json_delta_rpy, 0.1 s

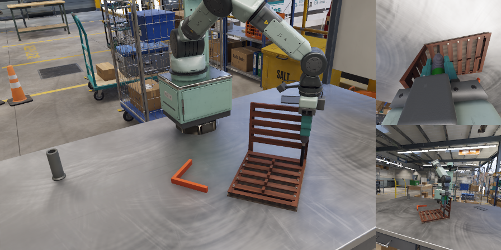R 516 119 162, 1 0 -100, 62 -78 1, 30. Camera 1164 -625 656, -80 40 -44, 47 88 -6

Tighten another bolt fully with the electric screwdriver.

{"arm": {"position": {"x": 0.0, "y": -0.1, "z": -2.1}, "grip": 0.00}}
